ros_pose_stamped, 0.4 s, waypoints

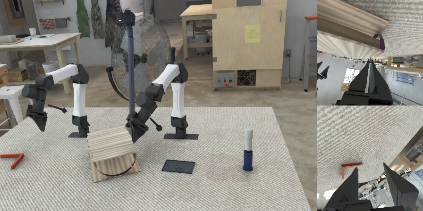R 351 -375 186, 51 -13 -85, 74 58 35, 69. L 392 125 155, 44 -59 -68, 80 60 0, 6. Camera 1657 535 852, -91 -20 -37, -18 98 -8
right_pose: {position: {x: 0.3513, y: -0.3748, z: 0.1860}, orientation: {x: 0.454, y: 0.848, z: 0.064, w: 0.265}}
right_gripper: {position: 0.0689}
left_pose: {position: {x: 0.3924, y: 0.1254, z: 0.1551}, orientation: {x: 0.408, y: 0.821, z: -0.180, w: 0.358}}
left_gripper: {position: 0.0062}

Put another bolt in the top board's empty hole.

right_pose: {position: {x: 0.3522, y: -0.3742, z: 0.1865}, orientation: {x: 0.452, y: 0.849, z: 0.066, w: 0.268}}
left_pose: {position: {x: 0.3911, y: 0.1251, z: 0.1416}, orientation: {x: 0.408, y: 0.821, z: -0.180, w: 0.358}}
left_gripper: {position: 0.0032}
